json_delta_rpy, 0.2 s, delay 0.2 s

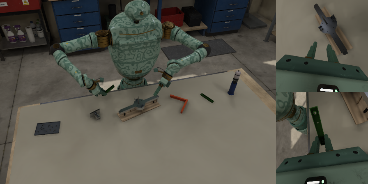R 346 -296 95, -20 57 -79, 98 12 -16, 18. L 501 25 144, 21 -59 -78, -77 40 -50, 33. Base. Camera 1555 -384 1159, -72 20 -66, 26 96 0

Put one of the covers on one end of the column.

{"right": {"position": {"x": 12.8, "y": 45.0, "z": 9.3}, "rotation": {"roll": 12.0, "pitch": 1.1, "yaw": 2.0}, "grip": 0.00}, "left": {"position": {"x": -26.3, "y": -8.7, "z": 5.9}, "rotation": {"roll": -12.6, "pitch": 5.9, "yaw": 5.0}}}
